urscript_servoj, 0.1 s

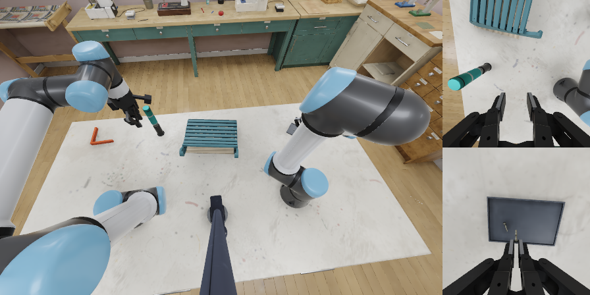R joints -42 0 137 137 88 -6, 429 -565 64, 3 1 -100, -59 -81 -3, 6. L joints -3 -25 111 87 90 93, 379 300 330, 0 0 -100, -100 -10 0, 36. Camera -94 -7 847, 49 -6 -87, -11 -99 0
servoj([-0.7364, -0.0007, 2.3879, 2.3983, 1.5398, -0.1050]) # right
rq_move(237) # right
servoj([-0.0446, -0.4291, 1.9458, 1.5129, 1.5716, 1.6220]) # left
rq_move(146) # left

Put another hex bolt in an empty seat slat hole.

servoj([-0.6842, -0.0216, 2.3037, 2.1421, 1.4718, 0.0045]) # right
rq_move(255) # right
servoj([-0.0450, -0.4296, 1.9461, 1.5131, 1.5709, 1.6212]) # left
